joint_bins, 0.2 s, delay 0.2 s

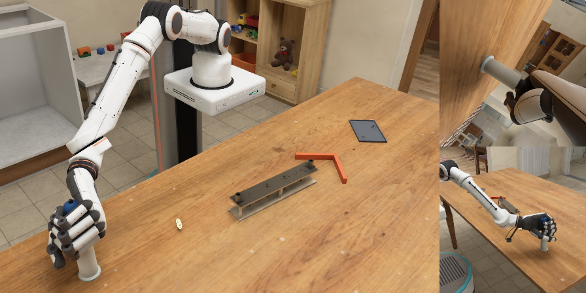R joints 67 62 64 -44 -41 -35, 508 -844 116, 23 -96 -19, 96 25 -11, 0, tips 48 85 150, 30 58 96, 8 56 99, -14 50 92, -31 49 88. Torso joints 448. Base. Camera 1113 -949 717, -61 58 -55, 68 73 1

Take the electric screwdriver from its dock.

128 128 128 127 127 129 0 128 131 125 127 128 126 128 129 126 128 129 127 129 128 127 128 128 128 128
